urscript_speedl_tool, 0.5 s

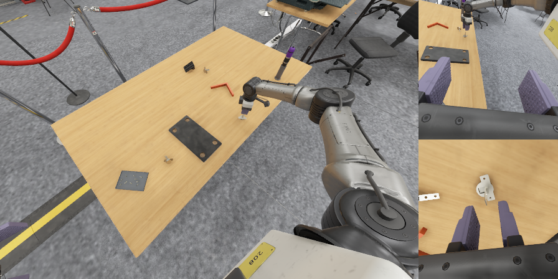R 215 663 548, 0 100 -1, -21 0 -98, 29. L -387 345 -72, 81 9 58, 59 -7 -81, 94. Base. Head -36 62. Camera 1514, 0 89 46, 100 0 0

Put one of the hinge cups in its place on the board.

speedl(in_tool([-0.017, -0.004, 0.020, 0.00, 0.00, -0.14]), a=5) # right
rq_move(195) # right
speedl(in_tool([0.000, 0.000, 0.000, 0.00, 0.00, 0.00]), a=5) # left
rq_move(0) # left
set_base([0.000, 0.000, 0.000])
set_head([0.00, 0.00])
